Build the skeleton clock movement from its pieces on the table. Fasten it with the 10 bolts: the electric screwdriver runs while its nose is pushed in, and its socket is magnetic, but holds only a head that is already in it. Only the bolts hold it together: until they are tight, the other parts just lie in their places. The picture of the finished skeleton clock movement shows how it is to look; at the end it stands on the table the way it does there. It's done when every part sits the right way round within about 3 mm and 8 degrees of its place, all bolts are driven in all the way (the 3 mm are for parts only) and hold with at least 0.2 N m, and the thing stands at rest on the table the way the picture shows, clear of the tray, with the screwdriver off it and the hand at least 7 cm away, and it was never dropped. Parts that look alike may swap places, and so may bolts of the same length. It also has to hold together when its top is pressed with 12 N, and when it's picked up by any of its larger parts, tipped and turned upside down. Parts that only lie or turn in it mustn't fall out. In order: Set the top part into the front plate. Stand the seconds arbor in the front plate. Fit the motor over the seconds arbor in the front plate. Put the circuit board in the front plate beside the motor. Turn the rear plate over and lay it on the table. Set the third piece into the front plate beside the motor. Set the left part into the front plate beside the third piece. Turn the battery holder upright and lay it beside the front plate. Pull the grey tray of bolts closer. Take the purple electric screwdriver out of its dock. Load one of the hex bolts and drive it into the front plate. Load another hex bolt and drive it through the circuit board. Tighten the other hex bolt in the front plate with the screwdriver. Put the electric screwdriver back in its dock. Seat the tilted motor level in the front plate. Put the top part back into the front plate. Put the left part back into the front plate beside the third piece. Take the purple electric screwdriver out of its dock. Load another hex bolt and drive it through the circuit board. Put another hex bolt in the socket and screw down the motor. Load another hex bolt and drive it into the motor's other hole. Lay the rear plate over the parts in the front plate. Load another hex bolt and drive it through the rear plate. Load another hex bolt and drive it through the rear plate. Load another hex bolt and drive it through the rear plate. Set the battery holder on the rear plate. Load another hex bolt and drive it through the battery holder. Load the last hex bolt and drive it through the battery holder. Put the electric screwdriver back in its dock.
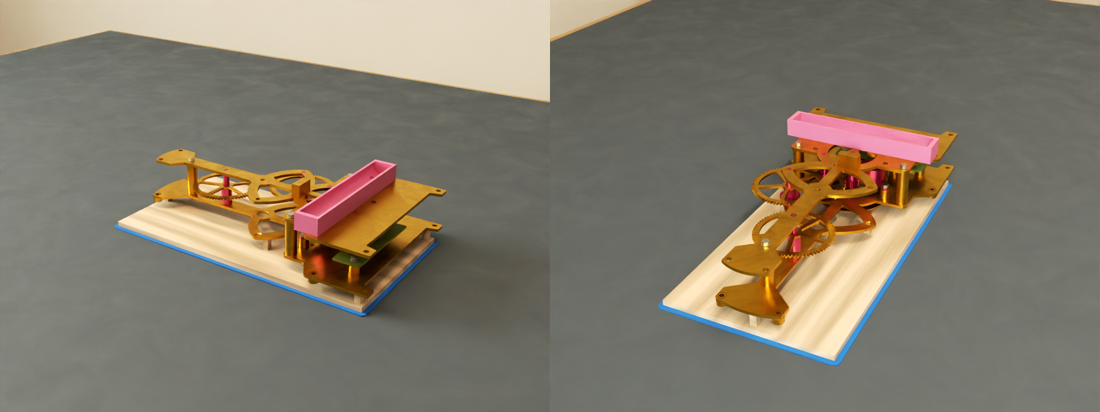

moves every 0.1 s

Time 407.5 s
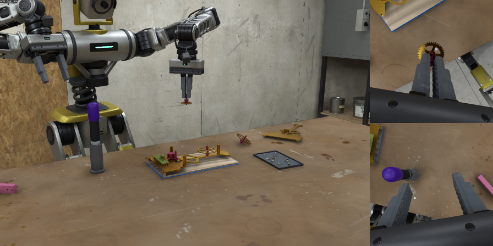C514 R406540517533591473437500422057e323511539 L498563573498600500405498530006e522497645

R475500500500506500500 L486499482500505500500 B500500439
R486500501500504500500 L492499490500504500500 B500500443
R498500501 L500500498499501500500 B500500454
R511500499500497501500 L507501507499497500500 B500500470
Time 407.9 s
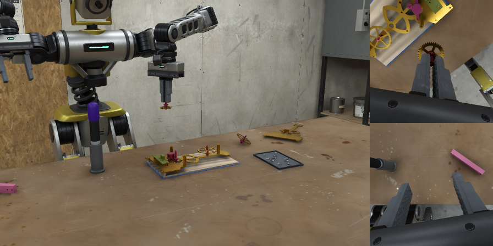C514 R382540519527590467423500437057e303516557 L484563557498600500412498547006e518498621

R523500497500494501500 L515500515500495500500e509496517 B500500488
R528500496500494500500 L520500518500494500500
R525500497500495500500 L517500517500494500500
R515500498500496500500 L509500511500496500500
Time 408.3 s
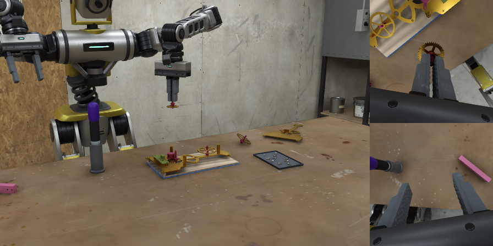C514 R391540518529591469428500431057e307509554 L490563563498600499409498540006e522497626

R506500499 L503499504
L501500501
hold
R501500500
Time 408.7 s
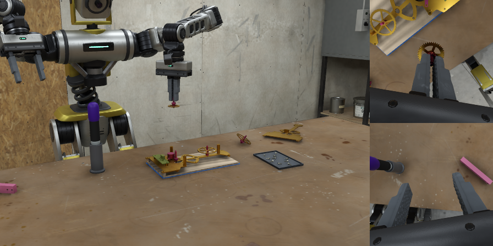C514 R392540518529591470429500430057e308508553 L490563563498600499408499540006e523497628

hold
R500500500
R500500500
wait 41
L500501499
L503508491500497500500
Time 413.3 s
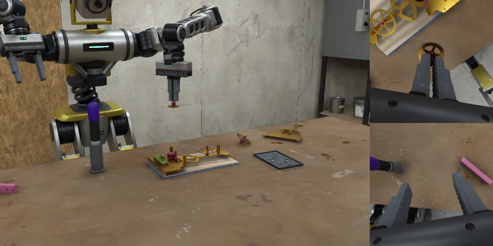C514 R392540518529591470428500430057e308508553 L491564563498600499408499540006e523497628

L507518480500494500500
L509527470500491500500
L510531463500490500500
L511532462500490500500
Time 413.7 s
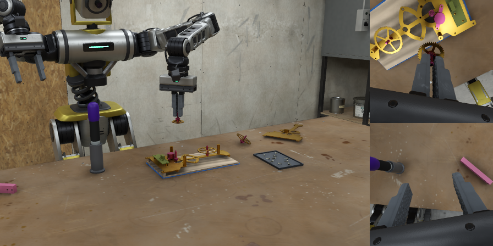C514 R392540518529591470428500430057e308508553 L495575549498600500404498527006e520503618

L511532464499490500500
L510529469499491499500
L508525474499492499500
L505521483499495500500
